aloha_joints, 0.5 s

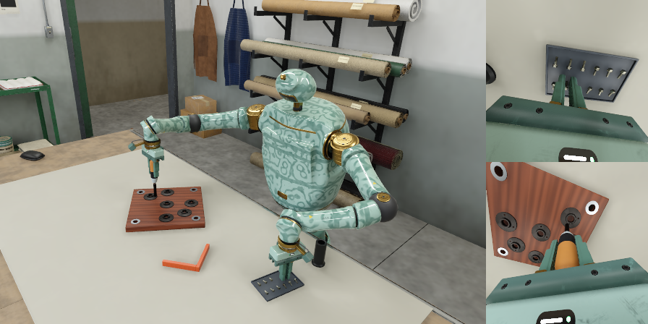R joints 86 50 -60 79 122 -130 71, 586 -370 146, 1 0 -100, 1 -100 0, 31. L joints 80 61 -82 103 105 -96 146, 493 333 15, 0 0 -100, 97 -26 0, 9. Torso joints 227. Base. Camera 1249 939 863, -61 -68 -42, -75 66 4
[1.388, 1.065, -1.426, 1.792, 1.840, -1.680, 2.551, 0.08, 1.494, 0.870, -1.047, 1.386, 2.131, -2.263, 1.248, 0.28, 0.227, 0.000, 0.000, 0.000]

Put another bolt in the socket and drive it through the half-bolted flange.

[1.388, 1.065, -1.426, 1.790, 1.840, -1.680, 2.550, 0.00, 1.483, 0.868, -1.046, 1.385, 2.115, -2.253, 1.241, 0.00, 0.227, 0.000, 0.000, 0.000]
